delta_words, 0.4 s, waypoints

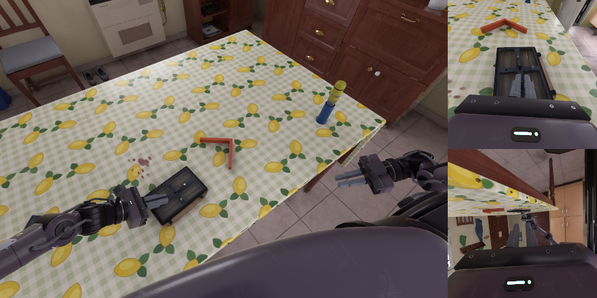R 364 606 301, -94 34 -8, 8 0 -100, 13. L -197 664 265, 73 51 46, 53 0 -85, 6. Base. Head -20 55. Camera 700, 0 82 57, 100 0 0

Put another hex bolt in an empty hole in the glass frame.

R right 0 tipaway 0 L left 2 down 4 near 2 tipaway 3 tipright 6 close 1 B500500500
